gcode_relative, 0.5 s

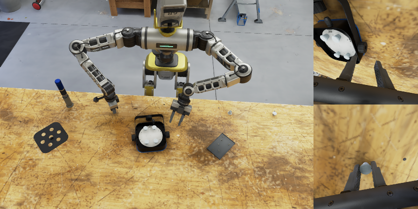R 331 -315 24, 0 0 -100, -87 -50 0, 25. L 444 74 108, 49 -28 -83, 20 96 -20, 42. Base. Camera 1158 27 1245, -59 -5 -81, -8 100 0

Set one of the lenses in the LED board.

T1 G91 G1 X25.6 Y27.7 Z64.7 A0.0 B0.0 C0.0 S0.3
T2 G91 G1 X-38.5 Y71.8 Z7.0 A-4.1 B4.1 C19.0 S41.8
